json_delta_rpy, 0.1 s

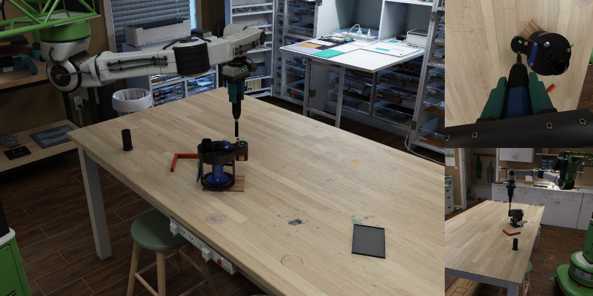R 797 -292 330, 0 0 -100, -99 17 0, 32. Base. Camera -538 -1094 896, 75 49 -44, 54 -84 -2

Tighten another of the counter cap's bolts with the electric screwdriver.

{"arm": {"position": {"x": -0.6, "y": -1.6, "z": -1.0}, "grip": 0.00}}
